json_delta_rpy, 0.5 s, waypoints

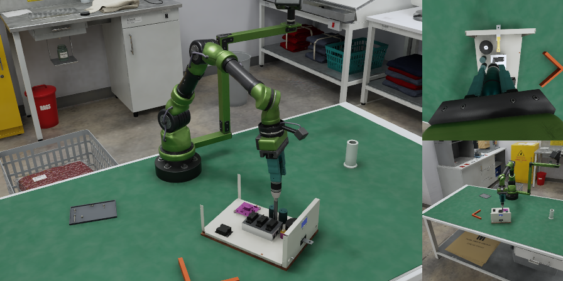R 489 96 209, 13 8 -99, 58 -81 1, 30. Camera 1417 -569 905, -79 40 -46, 47 88 -4

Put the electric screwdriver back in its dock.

{"arm": {"position": {"x": -2.7, "y": -4.5, "z": 33.4}, "rotation": {"roll": 0.3, "pitch": 0.8, "yaw": 0.0}, "grip": 0.00}}
